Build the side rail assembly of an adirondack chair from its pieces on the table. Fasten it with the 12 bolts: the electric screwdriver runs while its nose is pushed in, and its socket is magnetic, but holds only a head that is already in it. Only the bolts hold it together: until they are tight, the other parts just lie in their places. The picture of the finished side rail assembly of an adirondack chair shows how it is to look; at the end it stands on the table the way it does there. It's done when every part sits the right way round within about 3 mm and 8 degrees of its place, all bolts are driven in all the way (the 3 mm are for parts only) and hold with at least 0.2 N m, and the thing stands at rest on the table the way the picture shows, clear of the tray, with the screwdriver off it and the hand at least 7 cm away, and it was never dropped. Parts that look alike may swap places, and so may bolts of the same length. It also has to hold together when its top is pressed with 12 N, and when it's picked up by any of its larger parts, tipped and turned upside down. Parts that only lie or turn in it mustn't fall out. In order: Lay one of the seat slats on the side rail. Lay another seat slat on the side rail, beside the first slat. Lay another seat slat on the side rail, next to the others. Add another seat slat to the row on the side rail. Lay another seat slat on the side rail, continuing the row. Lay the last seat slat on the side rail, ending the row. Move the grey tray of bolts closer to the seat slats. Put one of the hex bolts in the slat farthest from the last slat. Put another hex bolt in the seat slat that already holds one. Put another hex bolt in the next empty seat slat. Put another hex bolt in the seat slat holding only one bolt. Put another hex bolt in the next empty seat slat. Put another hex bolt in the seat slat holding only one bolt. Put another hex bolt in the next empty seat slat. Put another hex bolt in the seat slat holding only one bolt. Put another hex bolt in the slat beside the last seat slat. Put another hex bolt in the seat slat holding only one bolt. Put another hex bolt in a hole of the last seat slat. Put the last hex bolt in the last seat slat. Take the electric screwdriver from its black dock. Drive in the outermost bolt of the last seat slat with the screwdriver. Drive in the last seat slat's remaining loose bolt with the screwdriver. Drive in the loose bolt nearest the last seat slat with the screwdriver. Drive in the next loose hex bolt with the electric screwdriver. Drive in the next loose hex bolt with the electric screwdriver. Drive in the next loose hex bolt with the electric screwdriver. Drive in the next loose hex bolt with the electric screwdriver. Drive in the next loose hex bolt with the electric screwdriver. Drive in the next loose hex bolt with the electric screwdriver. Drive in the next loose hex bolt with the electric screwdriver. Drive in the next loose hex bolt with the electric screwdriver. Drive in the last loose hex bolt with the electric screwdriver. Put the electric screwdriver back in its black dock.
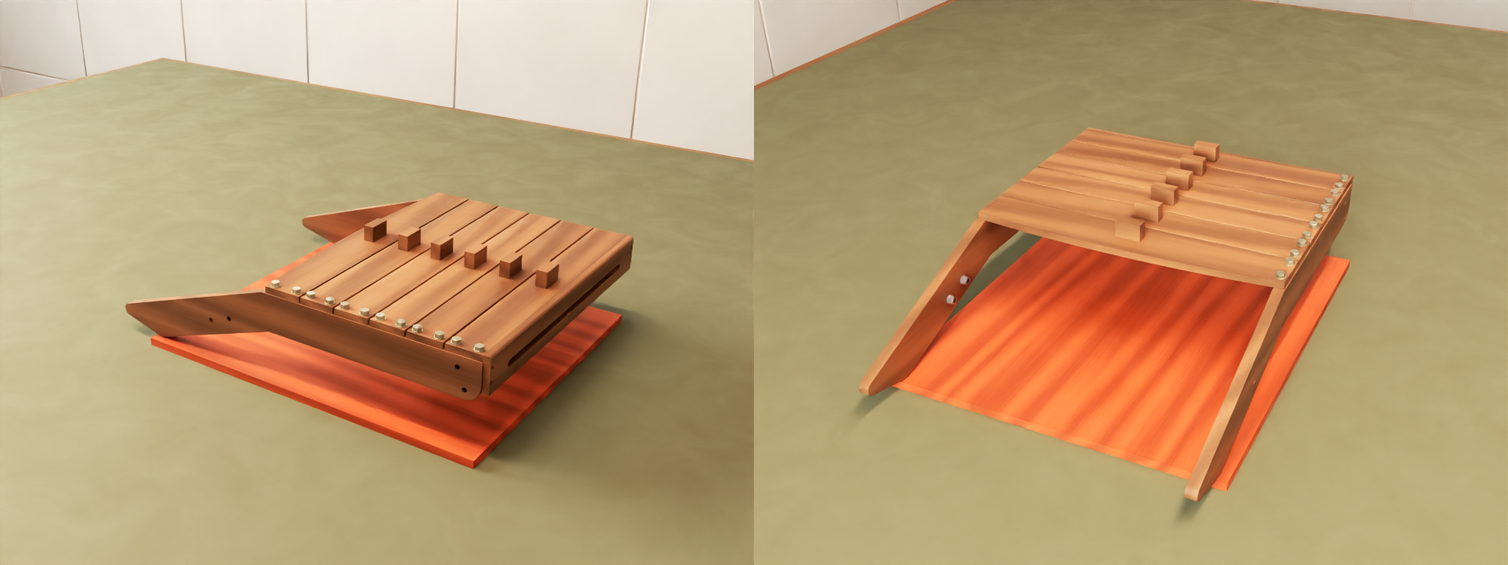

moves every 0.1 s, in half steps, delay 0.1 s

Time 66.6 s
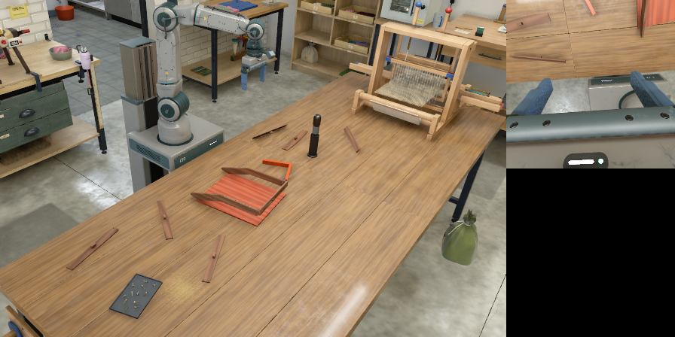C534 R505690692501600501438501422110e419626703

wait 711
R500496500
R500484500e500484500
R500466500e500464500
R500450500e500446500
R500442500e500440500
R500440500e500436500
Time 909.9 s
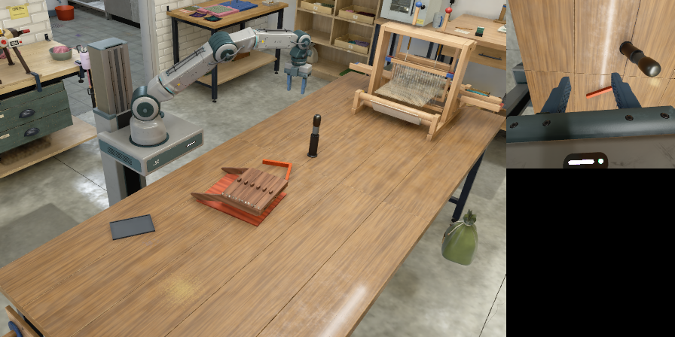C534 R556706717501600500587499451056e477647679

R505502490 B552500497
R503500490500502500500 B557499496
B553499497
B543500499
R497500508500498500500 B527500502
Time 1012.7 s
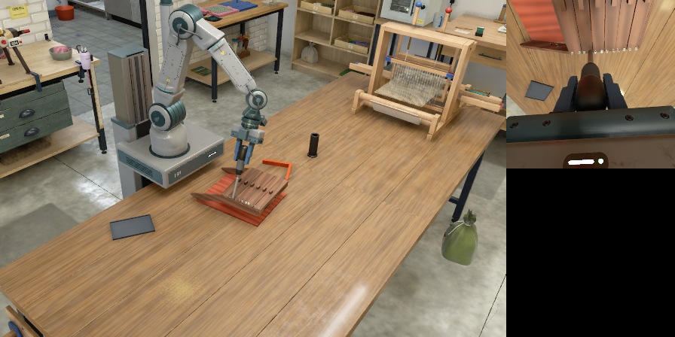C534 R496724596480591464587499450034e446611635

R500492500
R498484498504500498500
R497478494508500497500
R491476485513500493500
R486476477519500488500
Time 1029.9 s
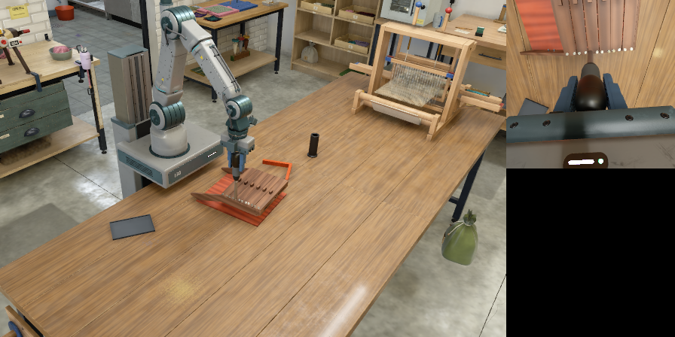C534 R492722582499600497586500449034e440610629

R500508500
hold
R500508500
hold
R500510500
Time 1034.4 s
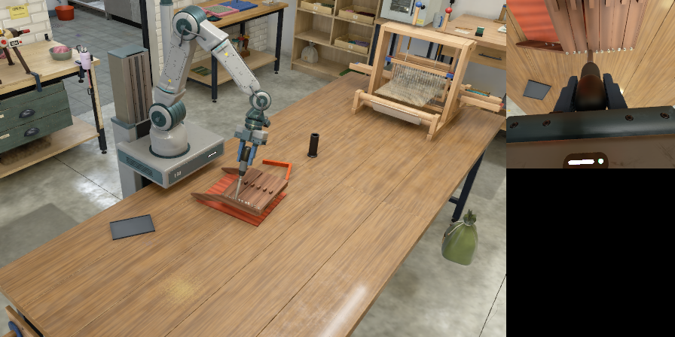C534 R499724594479590463586500449034e449612634

R500486500502500500500
R496478496504498496500
R491476487511500491500
R486478479519500490500
R485482472523500488500
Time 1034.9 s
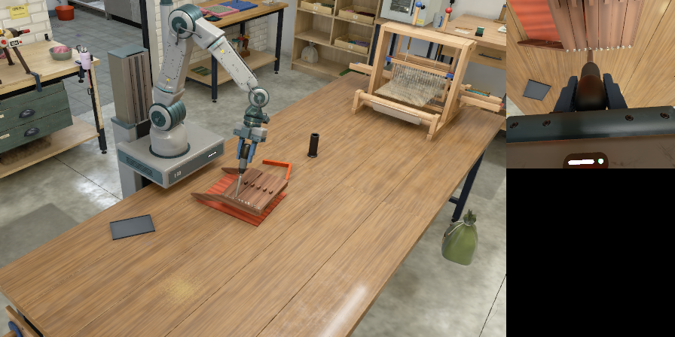C534 R498720593482593468586499450034e446610635

R485486468525500486500
R485490468524500484500
R487494469524500484500
R487498471521500486500
R488500475519502488500
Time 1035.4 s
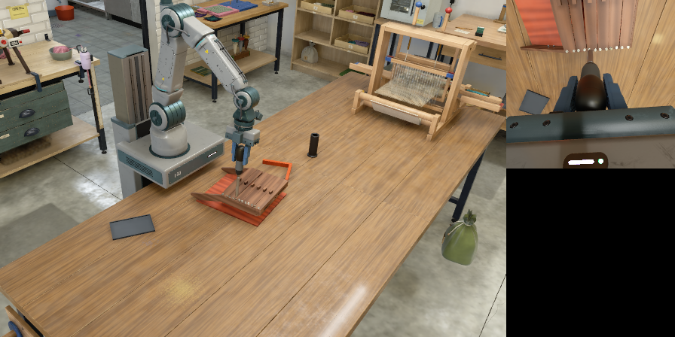C534 R494718584495599490587500450034e439609632

R490500481515500491500
hold
hold
hold
hold
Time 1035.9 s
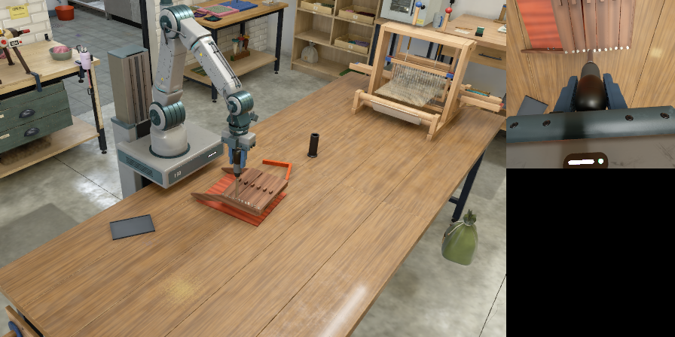C534 R493718581499600497587500450034e439610630

hold
hold
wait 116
R502498498
R505498494
R507500493500502500500
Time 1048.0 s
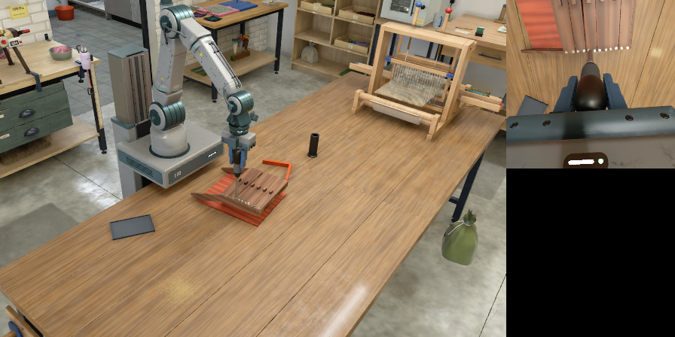C534 R493718581499600497587500450034e439610630

R509500493
R507500495
R505498494500500498500
R502498496
hold
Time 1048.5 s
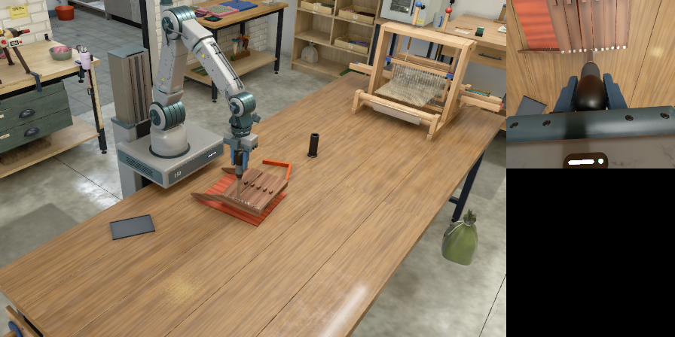C534 R495718580499600497586499449034e440610629

hold
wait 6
R498502500
R498508502
R498512502
R500512500
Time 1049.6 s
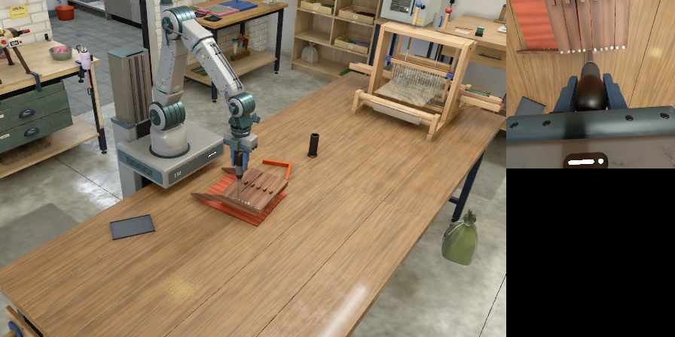C534 R495719580499600497586499449034e441610629

R500510500
R498512500
R500512500
hold
hold
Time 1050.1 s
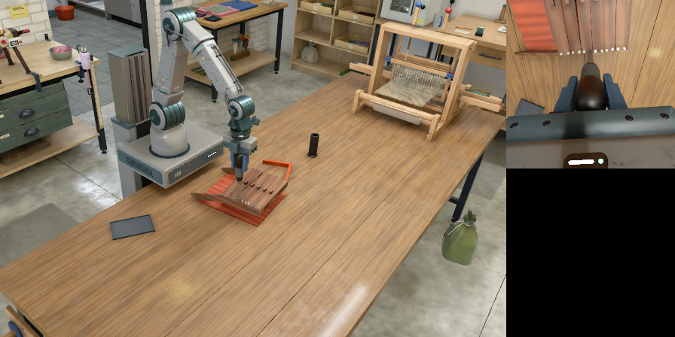C534 R495721580500600497586499449034e442611627

R498508500
hold
R498508500
R500508500
R500510500
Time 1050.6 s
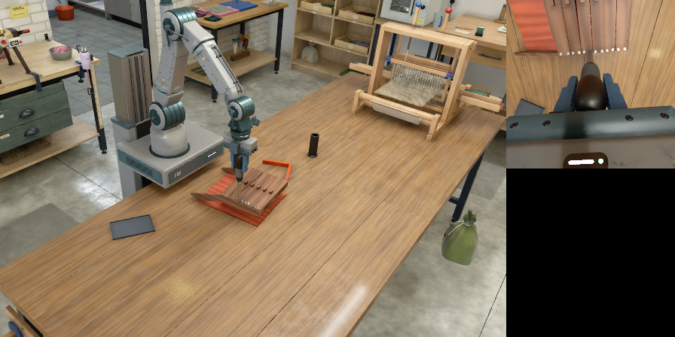C534 R495722580500600497586499449034e442611627

hold
hold
hold
hold
R498510500
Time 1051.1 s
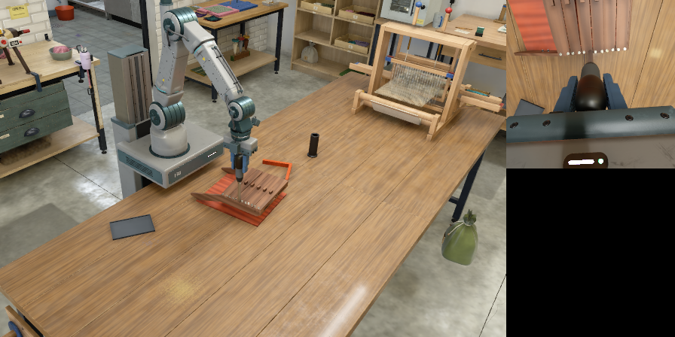C534 R495722580500600497586499449034e442611627

hold
hold
hold
hold
hold
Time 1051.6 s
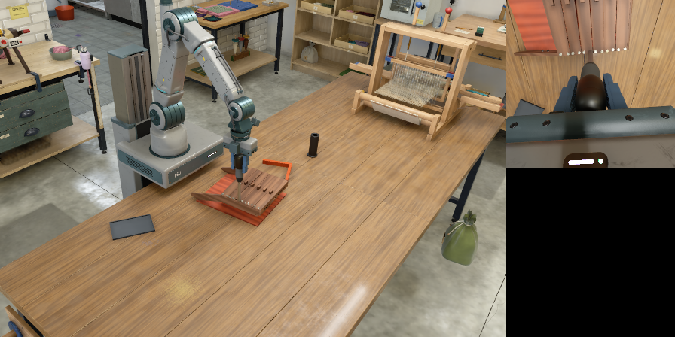C534 R495722580500600497586499449034e442611627

hold
R500510500
hold
hold
hold
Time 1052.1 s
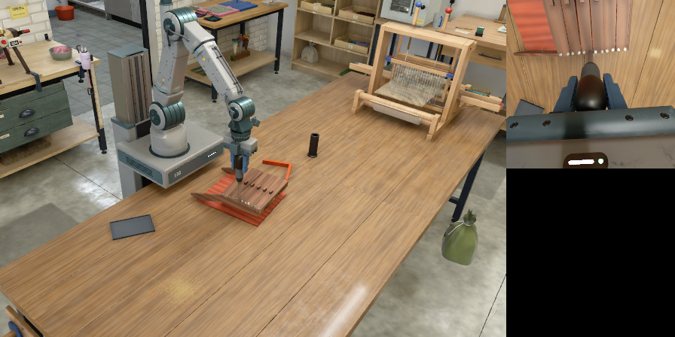C534 R495722580500600497586499449034e442611627

R498510500
hold
hold
hold
hold
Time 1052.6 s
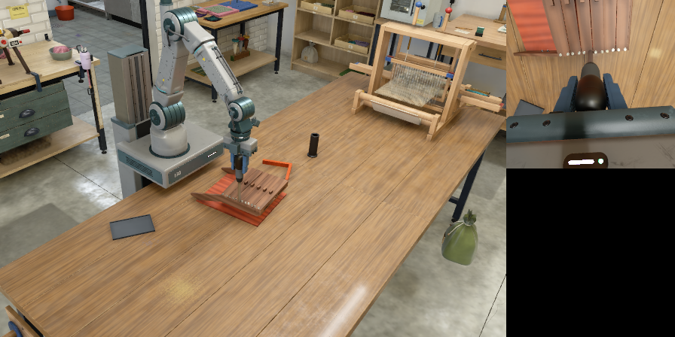C534 R495723580500600497586499449034e442611627

hold
R498510500
hold
hold
hold
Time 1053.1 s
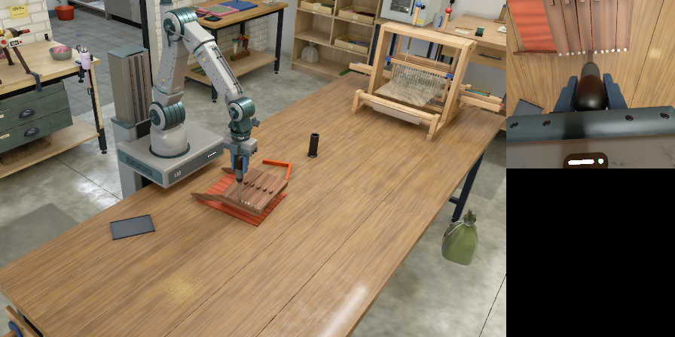C534 R495723580500600497587499450034e442611627

hold
hold
hold
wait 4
Re498502484
R500508498
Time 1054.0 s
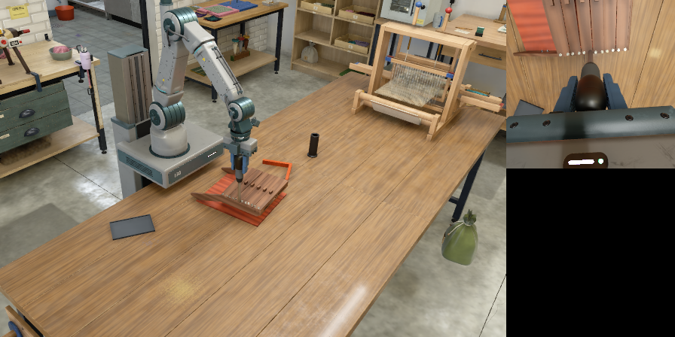C534 R495723580500600497586499449034e442611627

R498502498
R500498500498500502500
R502498504496500504500
R503500508491500505500
R505502513489500507500
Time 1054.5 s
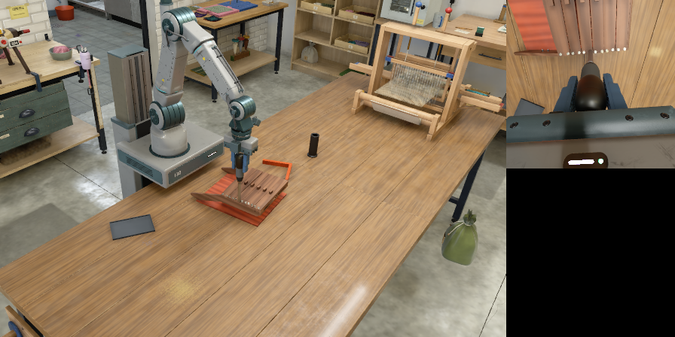C534 R496722580499600496586499449034e441611626

R509502515485500509500
R510504517483500510500
R512504519483500512500
R512506519483500512500
R512506519483500510500
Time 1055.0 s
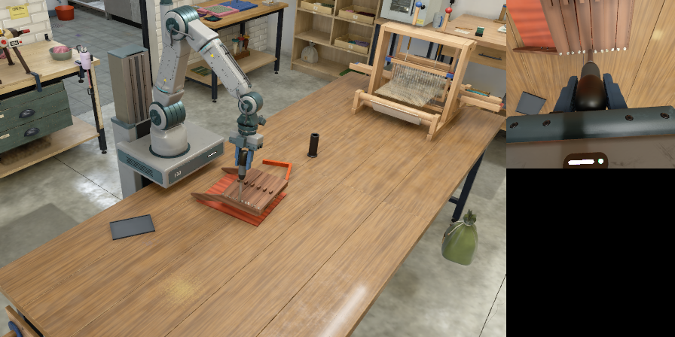C534 R498722585490598482586499449034e443610629

R510508521483500510500
R508508519485500511500
R508510517487500509500
R507508515489500509500
R507508515489500507500
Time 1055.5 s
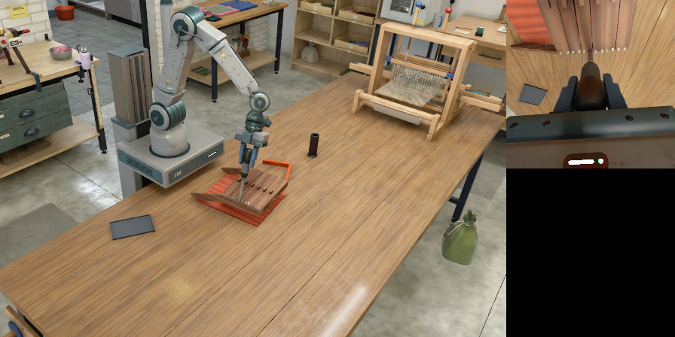C534 R501723590482593467586499449034e449611631

R505506511491500505500
R503506506495500506500
R502502504498500504500
R500496502
R496488500502500498500
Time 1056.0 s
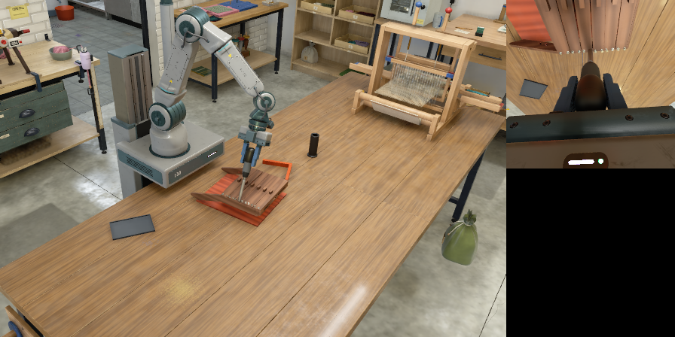C534 R502724592479590462586499450034e452612632

R494480495506500497500
R493478487511500493500
R490478479517502490500
R484480474523502488500
R481484472525500486500
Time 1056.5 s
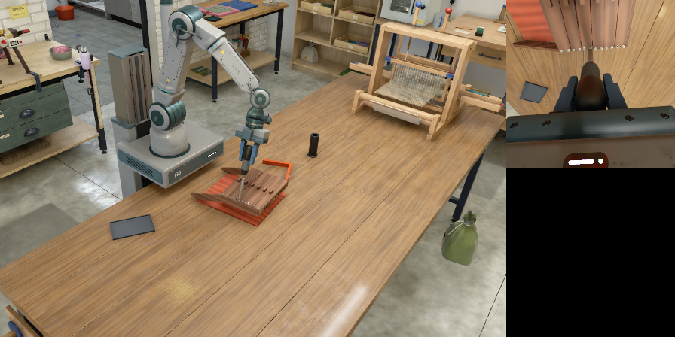C534 R501720589484594471586499449034e446611632

R483490470524500484500
R485494468524500484500
R487496471521500486500
R486498477519500490500
R489500485515500491500
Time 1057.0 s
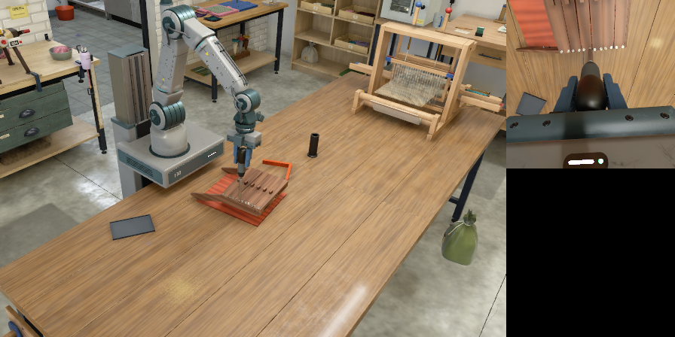C534 R496718581497600493586499449034e440610629

R495500491
hold
R500498500
hold
hold
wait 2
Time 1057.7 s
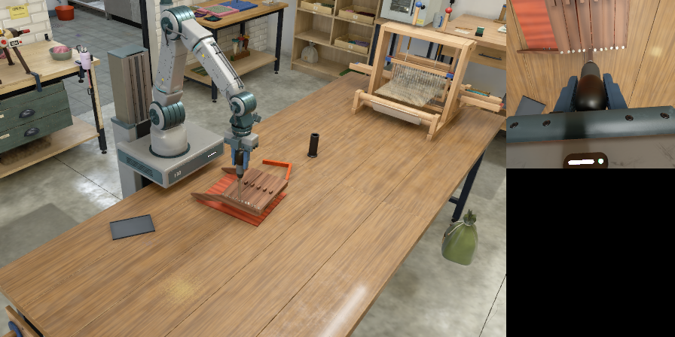C534 R496718580499600496586499449034e440610628

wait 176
R504498496
R509498495
R511498493
R509500493
R507500495
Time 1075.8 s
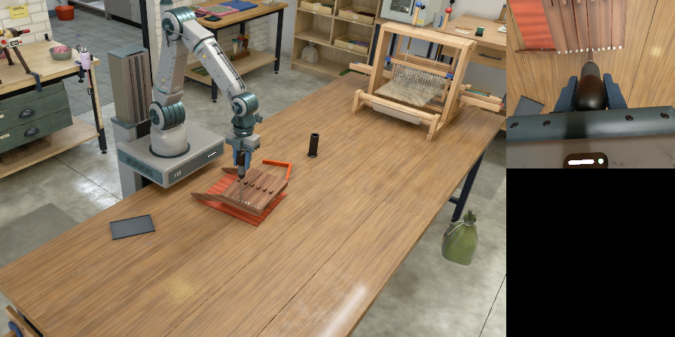C534 R497718579499600496586499449034e441610627

R504500496
hold
hold
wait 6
R500504500
R500508500
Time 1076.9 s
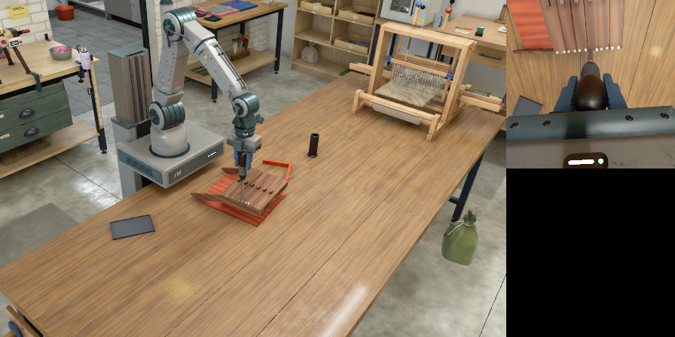C534 R498718578499600496586499449034e442611626

R500512500
R500512500
R500512500
R500512500
R500512500500500500500
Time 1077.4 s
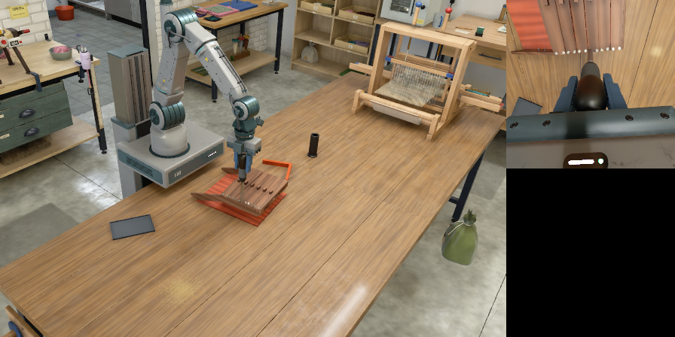C534 R498721578498600496586500449034e443611625

hold
hold
R500508500
R500510500
hold
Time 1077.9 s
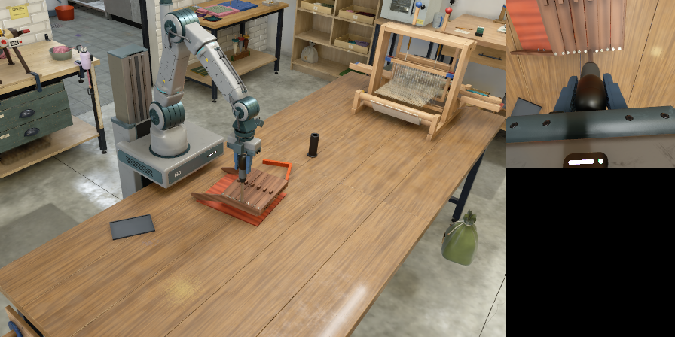C534 R498722578498600496586500449034e443611625

hold
hold
R500508500
R500510500
hold
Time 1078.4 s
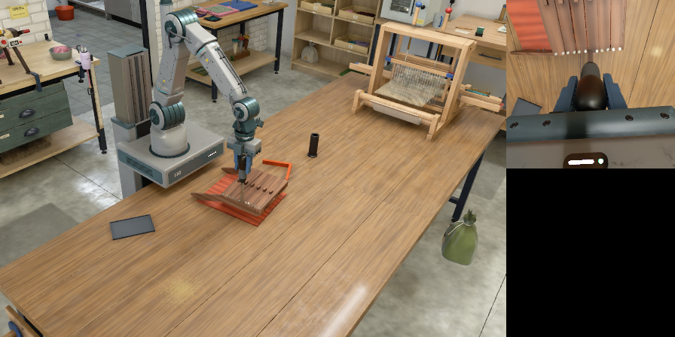C534 R498722578498600496586500449034e444611624

hold
hold
hold
R500510500
hold
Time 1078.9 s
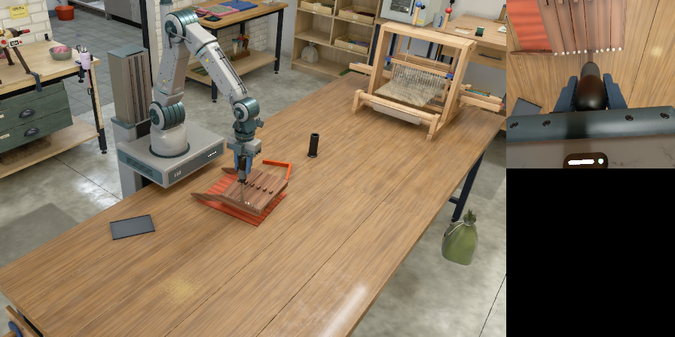C534 R498722578498600496586500449034e444611624

hold
hold
hold
R500510500
hold
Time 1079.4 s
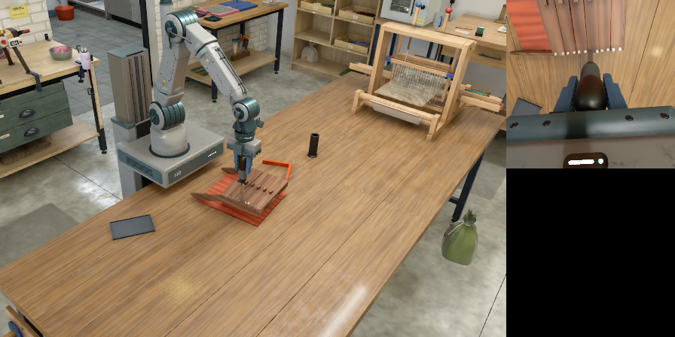C534 R498722578498600496586500449034e444612624

hold
hold
hold
R500510500
hold
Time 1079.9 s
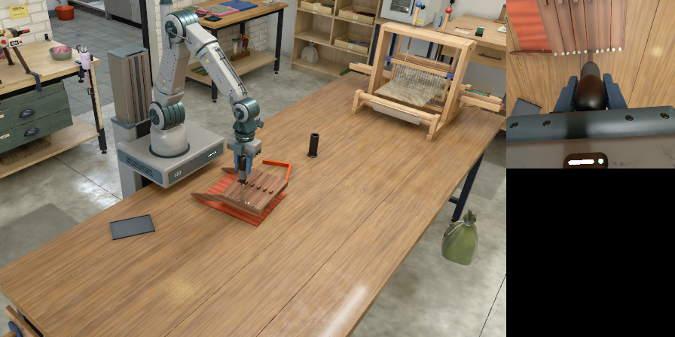C534 R498722578498600496586500449034e444612624

hold
R500510500
hold
hold
hold
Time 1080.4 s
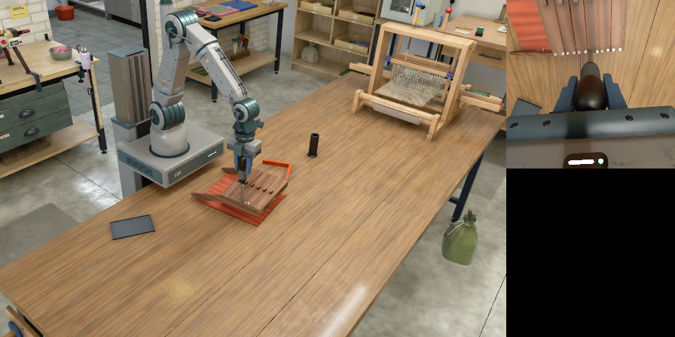C534 R498723578498600496587500450034e444612624

hold
R500510500
hold
hold
hold
